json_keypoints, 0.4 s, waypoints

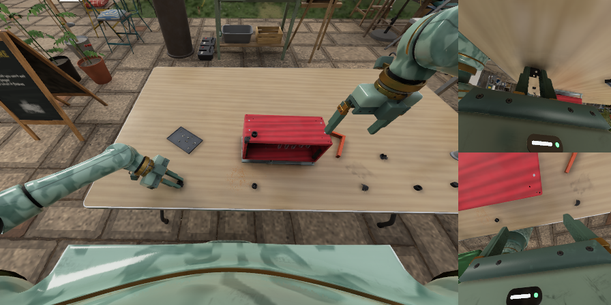R 420 -331 271, 0 0 -100, 0 -100 0, 110. L 368 199 19, -13 -67 -73, 98 -18 0, 20. Base. Head 0 57. Camera 142 0 584, 54 0 -84, 0 -100 0
{"right": {"points": [420.5, -330.6, 391.4, 420.4, -265.8, 271.4, 420.5, -395.8, 271.5]}, "left": {"points": [383.1, 279.8, 106.5, 387.7, 195.8, 18.6, 348.1, 203.1, 18.7]}, "base": [0.0, 0.0, 0.000], "head": [0.000, 0.996]}

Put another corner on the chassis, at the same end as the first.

{"right": {"points": [420.5, -330.9, 391.4, 420.4, -266.0, 271.3, 420.5, -396.0, 271.4]}, "left": {"points": [375.1, 234.3, 138.9, 386.9, 191.9, 25.6, 348.4, 198.9, 25.7]}}
